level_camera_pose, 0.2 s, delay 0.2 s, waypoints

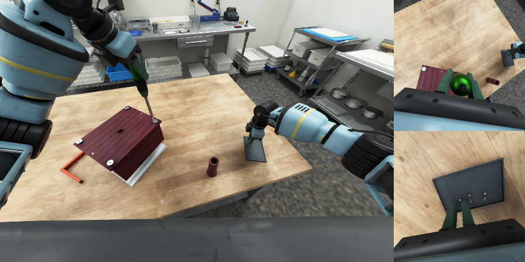R 281 563 409, 0 100 0, -18 0 -98, 13. L -177 196 397, 21 90 38, 87 1 -49, 32. Base. Camera 1350, 0 77 64, 100 0 0
R570641352500600500482500402013 L456549349521590538587501451032 B500500500

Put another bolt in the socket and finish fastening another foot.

R570641352500600499482499402013 L455549350521590539587500451000 B500499500
